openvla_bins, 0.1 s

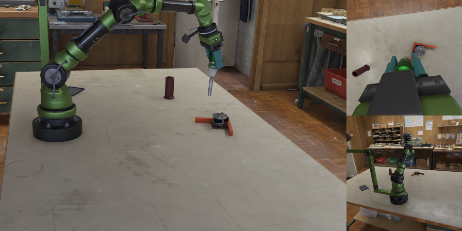R 163 -198 1757, 27 85 45, 36 35 -87, 41. Camera 633, 5 -94 -34

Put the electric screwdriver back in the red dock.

122 121 144 128 122 126 3
